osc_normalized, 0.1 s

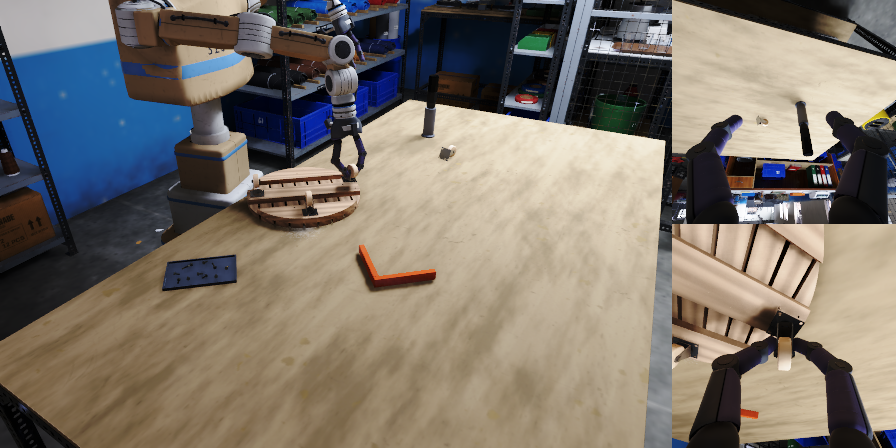R 544 -195 75, 15 -11 -98, 61 79 0, 13, tips 0 -14 145, 0 15 146. L 435 274 261, 42 0 -91, 0 100 0, 99, tips 0 58 146, 0 -58 147. Base. Camera 847 -1319 606, -25 82 -51, 96 29 0

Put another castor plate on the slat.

[-0.003, 0.002, -0.022, 0.000, 0.000, 0.000, 1.00, 0.000, 0.000, 0.000, 0.000, 0.000, 0.000, 0.000, 0.000, 0.000, 0.000, 0.000, 0.000, -0.58, 0.000, 0.000, 0.000, 0.000, 0.000, 0.000, 0.000, 0.000, 0.000]
